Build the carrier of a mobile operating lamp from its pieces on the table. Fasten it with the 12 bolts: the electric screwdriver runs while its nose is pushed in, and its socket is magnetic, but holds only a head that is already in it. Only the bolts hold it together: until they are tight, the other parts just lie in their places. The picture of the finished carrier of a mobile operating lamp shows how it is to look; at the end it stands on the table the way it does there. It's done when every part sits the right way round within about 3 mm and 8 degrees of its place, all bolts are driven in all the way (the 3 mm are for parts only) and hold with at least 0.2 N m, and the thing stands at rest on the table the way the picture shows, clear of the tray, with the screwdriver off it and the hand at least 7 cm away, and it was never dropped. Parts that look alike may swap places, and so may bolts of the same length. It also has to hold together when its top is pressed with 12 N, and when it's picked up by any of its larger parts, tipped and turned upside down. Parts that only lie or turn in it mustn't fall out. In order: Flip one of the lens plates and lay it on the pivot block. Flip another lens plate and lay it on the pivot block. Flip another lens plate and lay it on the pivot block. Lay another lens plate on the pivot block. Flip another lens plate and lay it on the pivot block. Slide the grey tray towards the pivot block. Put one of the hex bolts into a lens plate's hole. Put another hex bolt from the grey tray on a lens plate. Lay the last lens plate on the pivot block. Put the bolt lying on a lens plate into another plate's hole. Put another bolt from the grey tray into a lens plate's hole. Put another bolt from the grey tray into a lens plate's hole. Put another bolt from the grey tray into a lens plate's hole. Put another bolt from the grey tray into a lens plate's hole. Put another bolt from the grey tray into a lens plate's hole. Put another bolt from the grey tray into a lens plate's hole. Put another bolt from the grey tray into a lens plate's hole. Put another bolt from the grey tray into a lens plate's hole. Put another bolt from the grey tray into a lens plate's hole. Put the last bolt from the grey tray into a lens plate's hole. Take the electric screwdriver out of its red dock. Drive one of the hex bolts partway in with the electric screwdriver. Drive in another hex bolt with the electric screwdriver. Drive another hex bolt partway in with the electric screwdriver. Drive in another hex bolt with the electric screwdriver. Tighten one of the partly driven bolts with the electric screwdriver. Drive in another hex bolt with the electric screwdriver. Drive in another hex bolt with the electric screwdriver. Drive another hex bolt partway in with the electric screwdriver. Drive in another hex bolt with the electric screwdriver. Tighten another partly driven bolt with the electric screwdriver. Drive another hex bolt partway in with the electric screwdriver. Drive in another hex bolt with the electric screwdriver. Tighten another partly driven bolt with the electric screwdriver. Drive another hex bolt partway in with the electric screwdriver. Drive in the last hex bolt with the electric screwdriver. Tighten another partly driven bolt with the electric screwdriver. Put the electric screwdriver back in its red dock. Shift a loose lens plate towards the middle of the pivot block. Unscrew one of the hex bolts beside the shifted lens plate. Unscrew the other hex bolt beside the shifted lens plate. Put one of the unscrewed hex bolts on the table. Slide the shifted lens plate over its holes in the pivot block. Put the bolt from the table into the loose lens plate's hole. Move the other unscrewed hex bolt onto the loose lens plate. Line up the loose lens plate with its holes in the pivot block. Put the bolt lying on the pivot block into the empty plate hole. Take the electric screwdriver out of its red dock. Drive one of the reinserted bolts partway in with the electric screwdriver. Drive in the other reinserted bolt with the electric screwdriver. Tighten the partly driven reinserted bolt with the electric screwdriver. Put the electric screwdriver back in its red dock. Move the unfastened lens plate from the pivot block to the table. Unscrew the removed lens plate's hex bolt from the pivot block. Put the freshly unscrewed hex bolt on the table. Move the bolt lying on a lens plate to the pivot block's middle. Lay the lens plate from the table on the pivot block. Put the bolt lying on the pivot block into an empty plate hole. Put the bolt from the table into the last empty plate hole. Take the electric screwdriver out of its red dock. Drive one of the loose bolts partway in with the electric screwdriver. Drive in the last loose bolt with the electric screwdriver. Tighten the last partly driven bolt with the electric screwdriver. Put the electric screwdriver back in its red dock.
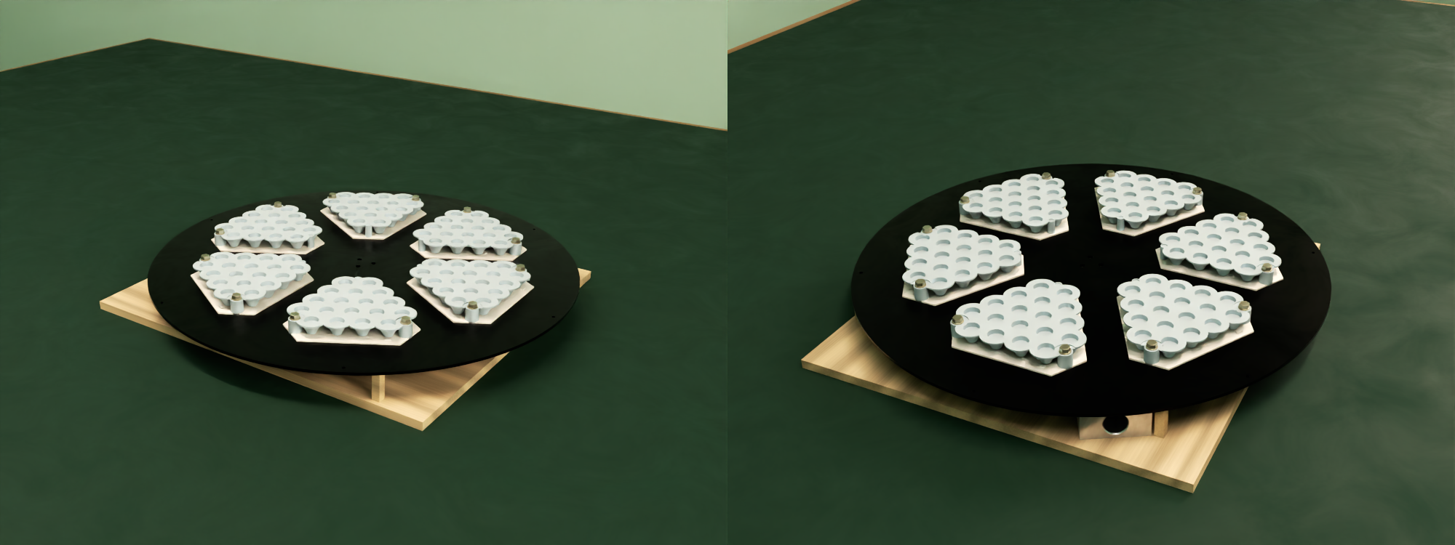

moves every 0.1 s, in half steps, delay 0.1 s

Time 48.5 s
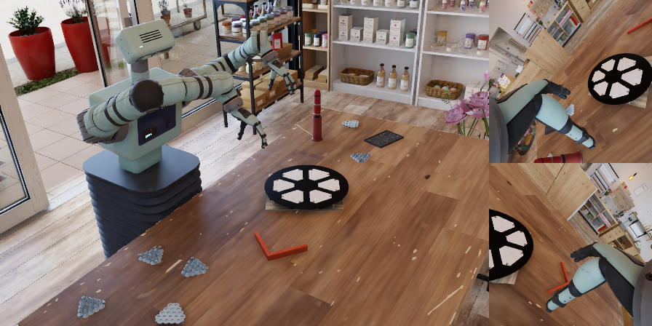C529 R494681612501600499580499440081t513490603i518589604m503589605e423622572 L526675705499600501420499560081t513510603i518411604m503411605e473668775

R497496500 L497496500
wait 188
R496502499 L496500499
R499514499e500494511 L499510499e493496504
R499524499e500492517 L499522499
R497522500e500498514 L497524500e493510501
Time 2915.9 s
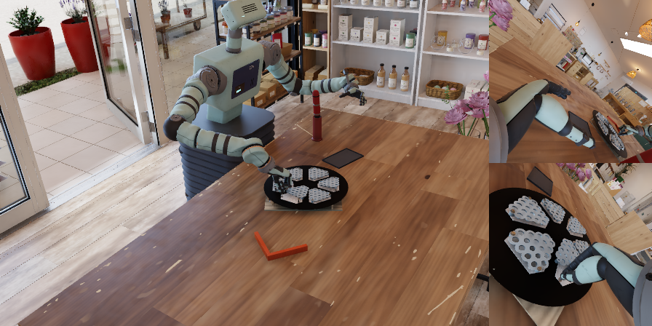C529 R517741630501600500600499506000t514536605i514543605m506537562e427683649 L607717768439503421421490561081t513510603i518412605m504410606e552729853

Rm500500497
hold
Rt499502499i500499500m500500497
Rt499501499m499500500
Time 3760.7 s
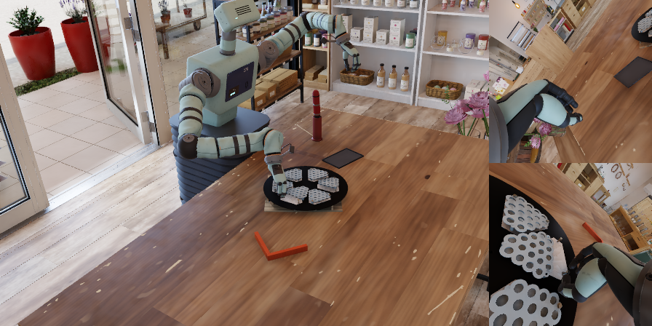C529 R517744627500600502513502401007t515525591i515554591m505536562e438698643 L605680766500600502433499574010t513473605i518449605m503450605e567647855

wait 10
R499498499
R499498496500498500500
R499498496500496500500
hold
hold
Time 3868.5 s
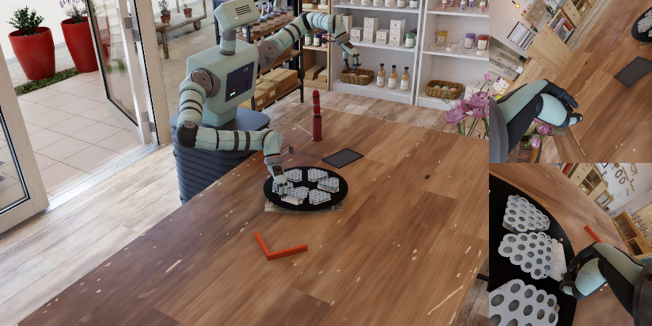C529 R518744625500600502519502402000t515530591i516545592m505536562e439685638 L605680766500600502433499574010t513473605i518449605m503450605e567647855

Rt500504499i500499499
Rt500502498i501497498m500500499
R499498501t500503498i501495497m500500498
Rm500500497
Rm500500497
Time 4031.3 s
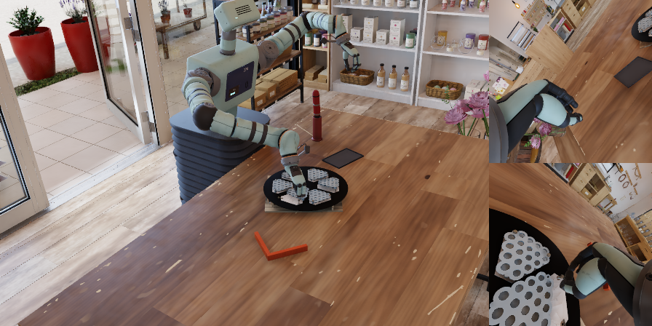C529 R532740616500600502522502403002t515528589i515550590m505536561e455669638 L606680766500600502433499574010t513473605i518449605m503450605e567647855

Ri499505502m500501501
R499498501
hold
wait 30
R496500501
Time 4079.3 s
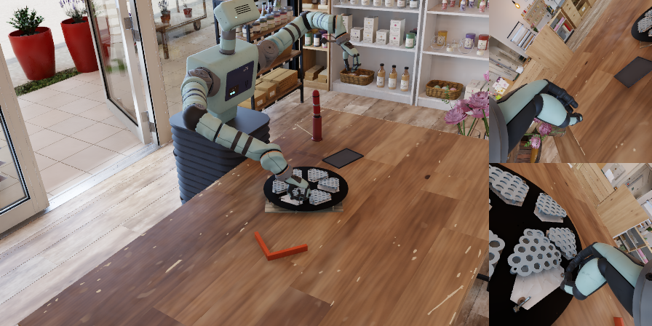C529 R531744615498600500600502493000t515531591i516545592m506537554e447672637 L606680766500600502433499574010t513473605i518449605m503450605e567647855

R496498504501448501500
R496498504503448500500
R496498504501450499500
R496500504500452500500
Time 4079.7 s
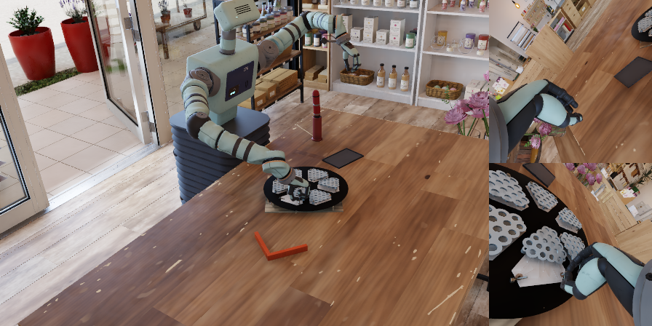C529 R530744615498600500595502532000t515534589i516545592m506537554e451679638 L606680766500600502433499574010t513473605i518449605m503450605e567647855

R496498501499460501500i501495497
R496498501500470500500
R496498501500484500500
hold
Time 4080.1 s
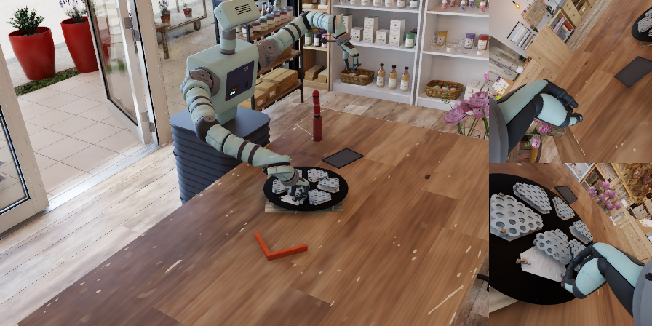C529 R530744615499600499583502556000t515534589i516544592m506537554e457682640 L606680766500600502433499574010t513473605i518449605m503450605e567647855

hold
hold
hold
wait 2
Ri500496498
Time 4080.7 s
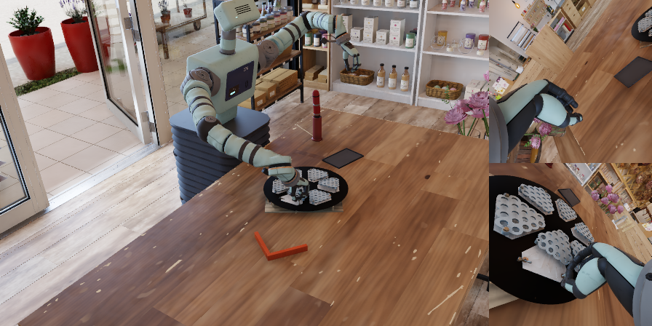C529 R530744615498600499582502557000t515534589i516544592m506537554e457682640 L606680766500600502433499574010t513473605i518449605m503450605e567647855

Rt500497501i500501499m500499503
Rt500492502i499507500m499500505
Rt500491502i499509500m499501505
Rt500491502i499508500m500500505
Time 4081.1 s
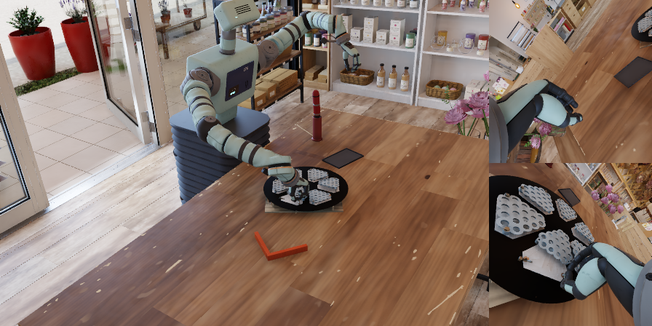C529 R530744615498600499582502557002t515529590i515550592m505537558e457682640 L605680766500600502433499574010t513473605i518449605m503450605e567647855

Rt499495500m500499503
Rt500498500m500499503
hold
hold
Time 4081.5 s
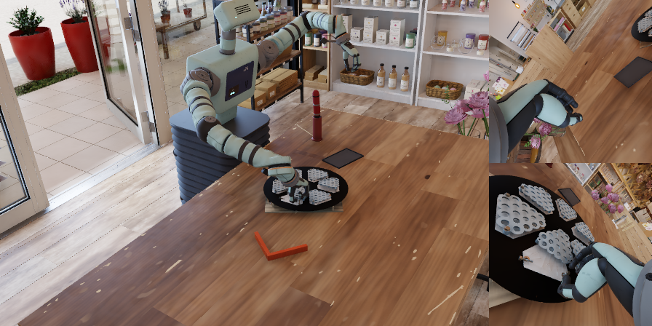C529 R530744615498600499582502557008t515524591i515554591m505536562e457682640 L606680766500600502433499574010t513473605i518449605m503450605e567647855

hold
hold
hold
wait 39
R499496501500504500500
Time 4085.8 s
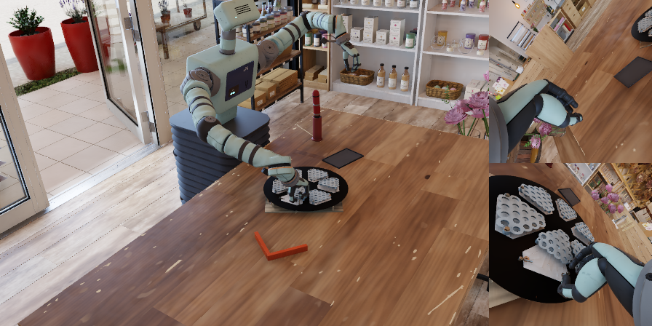C529 R530744615498600499582502557008t515524591i515554591m505536562e457682640 L606680766500600502433499574010t513473605i518449605m503450605e567647855

R499496501500516500500
R499498501500534500500
R497496500500554500500
R497496500500566500500
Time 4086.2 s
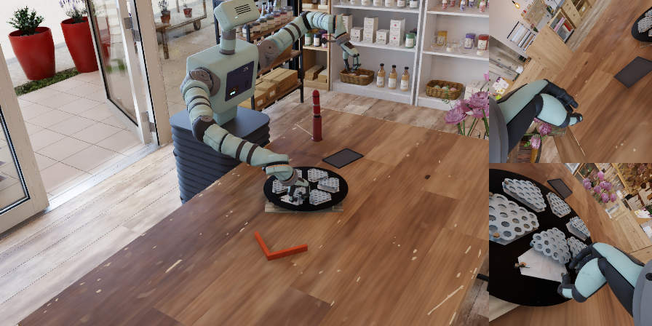C529 R530744615497600499594503534008t515524591i515554591m505536562e451680638 L606680766500600502433499574010t513473605i518449605m503450605e567647855

R497496500500570500500
R497496500499572499500e483452494
R499496501500574497500
R497498503501572499500
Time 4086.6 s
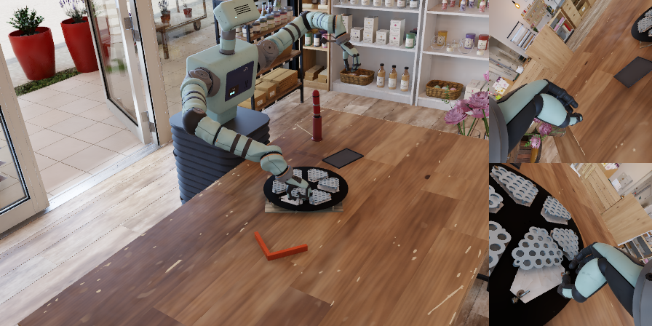C529 R531744615498600501598502479008t515524591i515554591m505536562e446669637 L605680766500600502433499574010t513473605i518449605m503450605e567647855

R497498503500572500500
R499496501500574500500
R499496499499574499500
R499496499497574500500
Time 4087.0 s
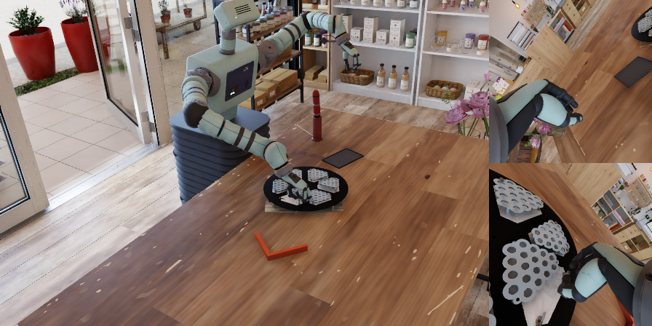C529 R531744616499600503572502431008t515524591i515554591m505536562e449666637 L606680766500600502433499574010t513473605i518449605m503450605e567647855

R499496499499574501500
R500496503500574500500e551502506
R500496503499574501500
R499496501499574501500
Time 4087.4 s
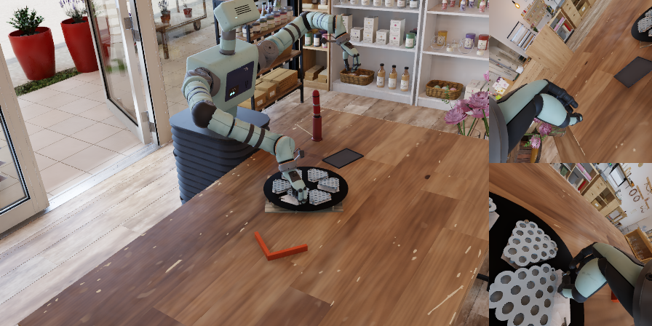C529 R532744615501600503524502403008t515524591i515554591m505536562e458667638 L606680766500600502433499574010t513473605i518449605m503450605e567647855

R496496501499574501500
R497496503500570503500
R499496504500556503500
R499496504501540501500
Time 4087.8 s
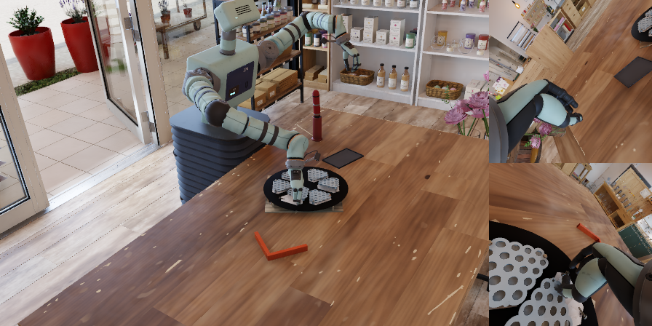C529 R532744615502600502474502403008t515524591i515554591m505536562e468668641 L606680766500600502433499574010t513473605i518449605m503450605e567647855

R497498503501520501500
hold
hold
R497498500500500500500
hold
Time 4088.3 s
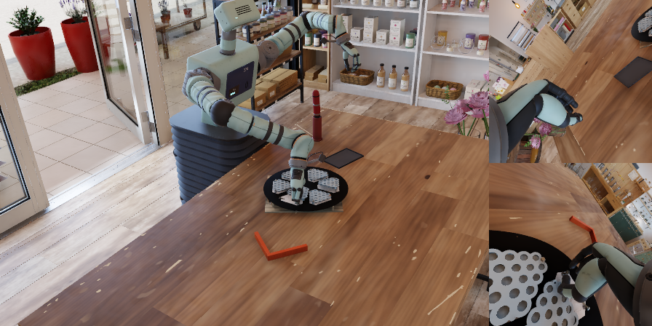C529 R532744615501600502465502406008t515524591i515554591m505536562e470668642 L606680766500600502433499574010t513473605i518449605m503450605e567647855

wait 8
Rt500504500i500497500
R499496499t499505500i500495500
Rt500505500
Ri501495500
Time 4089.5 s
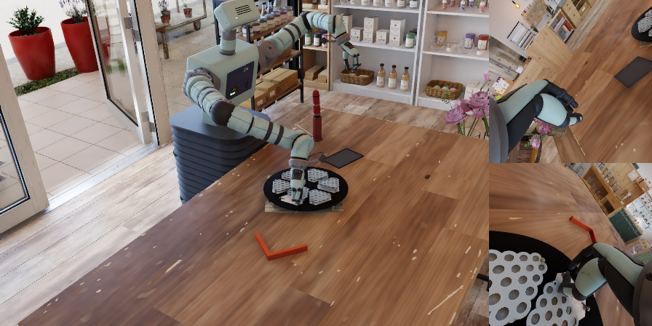C529 R532744615501600502466502406002t514529591i515551592m505536562e470668642 L606680766500600502433499574010t513473605i518449605m503450605e567647855

Rt500501500i500495500
Rt500502500i501495500
Rt500503500i501495500
Rt500503500i500497500
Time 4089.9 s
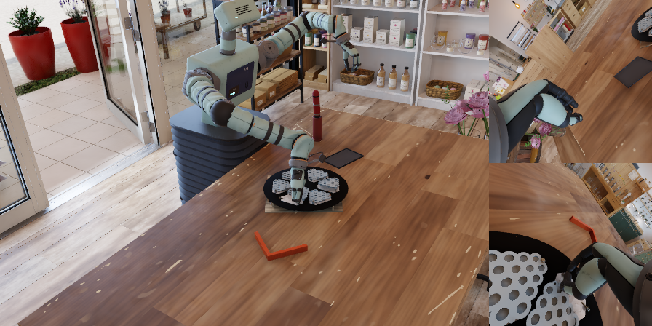C529 R532744615501600502466502406000t515531591i516546592m505536562e470668642 L606680766500600502433499574010t513473605i518449605m503450605e567647855

Rt500504500i500501500
Rt500500499i500498499
R497500500t501503497i501496497m500500498
Ri501494497m500500497
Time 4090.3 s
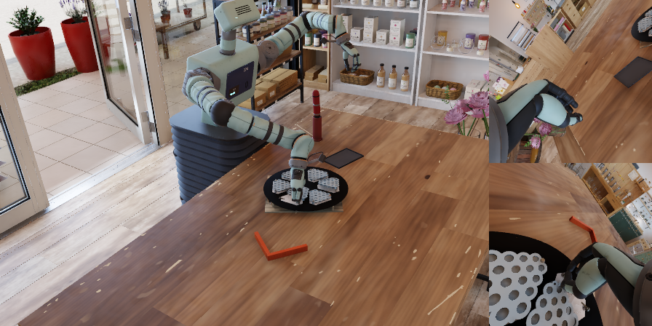C529 R532744615501600502466502406000t515531591i516545592m505536562e470668642 L606680766500600502433499574010t513473605i518449605m503450605e567647855

R496500501500498500500
R497498503500488500500m500500497
R499498501500476500500t500504498m500500497
R499498501500464500500
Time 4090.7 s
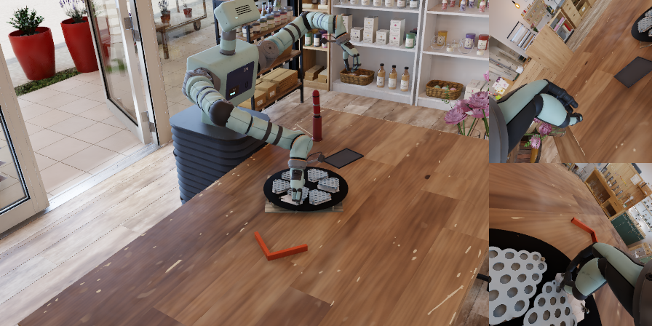C529 R532744615501600502475502403000t515531590i516545591m505537558e468668641 L606680766500600502433499574010t513473605i518449605m503450605e567647855

R499498501499454499500m500500497e470494490
R499498501499450499500
R499498501500450500500m500500498
R499498501501450499500m500501498
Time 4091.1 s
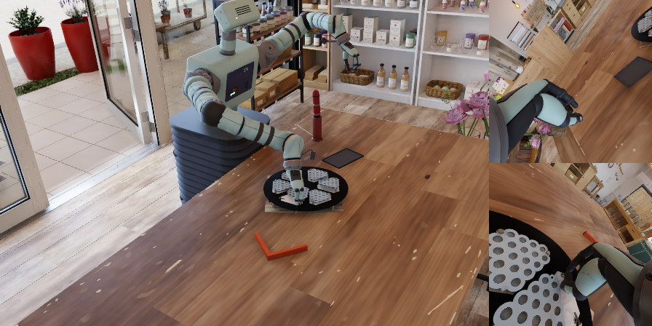C529 R532744615500600502511502401000t514531590i516545591m505537555e460667639 L606680766500600502433499574010t513473605i518449605m503450605e567647855

R500498500501448499500
R500498500500448500500i501496498
R500498500500450500500
R499498501501450499500
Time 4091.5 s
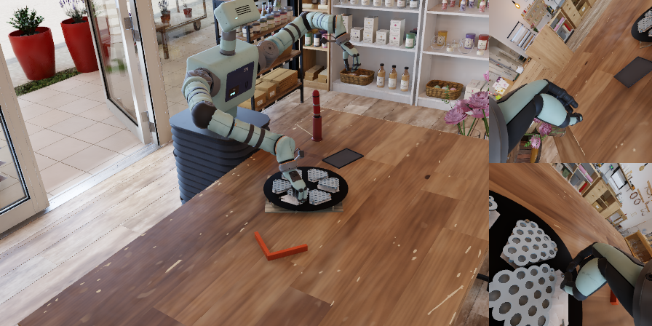C529 R532744615499600502548502412000t514531590i516545591m505538554e453667637 L605680766500600502433499574010t513473605i518449605m503450605e567647855

R497498500501450499500
R497498500500450500500e484494498
R499498501500450500500
R497498500501450499500
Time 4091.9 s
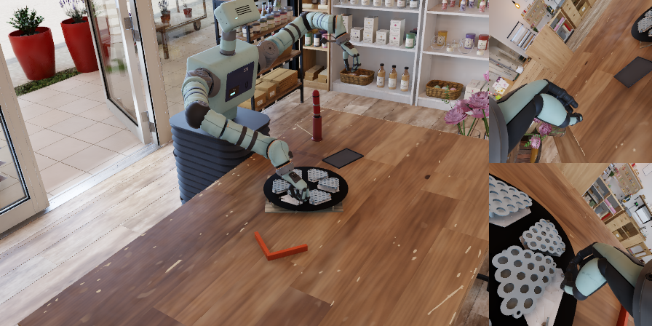C529 R531744615498600502578502438000t514531590i517545591m505538554e448666637 L606680766500600502433499574010t513473605i518449605m503450605e567647855

R497498500501450499500
R497498500500450500500
R497498500500450500500
R497498500500450500500
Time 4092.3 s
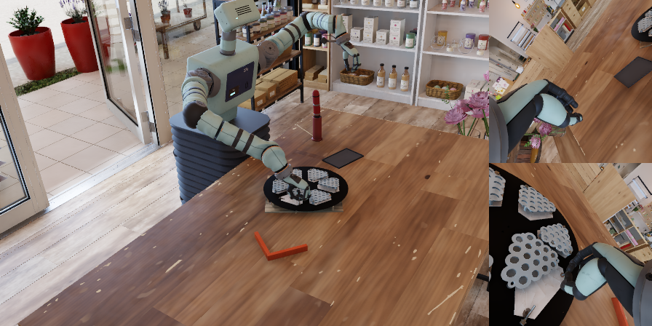C529 R531744615498600501596502471000t514531590i517545591m505538554e447667637 L606680766500600502433499574010t513473605i518449605m503450605e567647855

R497500503500450500500t501504498
R497500503500450500500
R497498503501448499500
R496500504501448499500
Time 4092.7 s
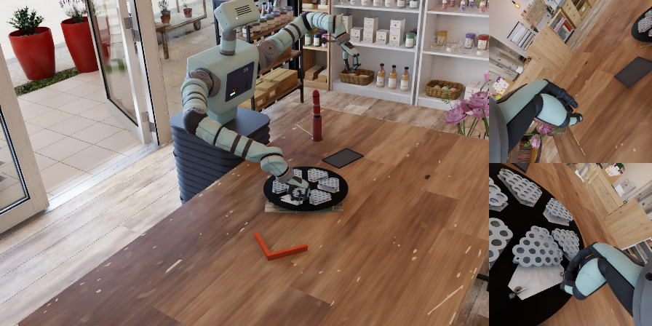C529 R530744615498600500600502510000t515531590i516545592m505538554e447675637 L606680766500600502433499574010t513473605i518449605m503450605e567647855

R496500501500450500500
R496500501500450500500
R496500501500452500500
R496500501499460501500
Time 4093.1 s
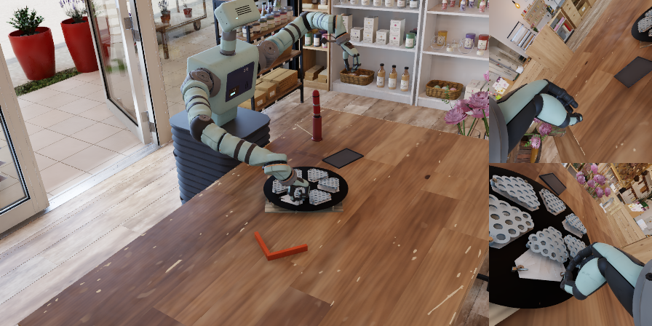C529 R530744614499600500589501546000t515532590i516546592m505538554e454681639 L606680766500600502433499574010t513473605i518449605m503450605e567647855

R496500501499472501500i500495498
R496500501500486503500
hold
hold
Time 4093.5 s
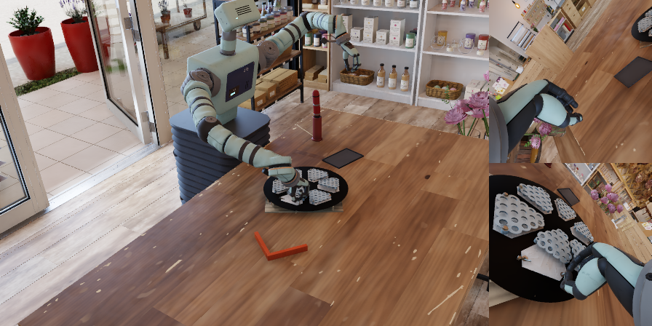C529 R530744614498600499582502557000t515532590i516545592m505538554e458682640 L606680766500600502433499574010t513473605i518449605m503450605e567647855

R496500499500500500500
hold
hold
R494500500499500501500
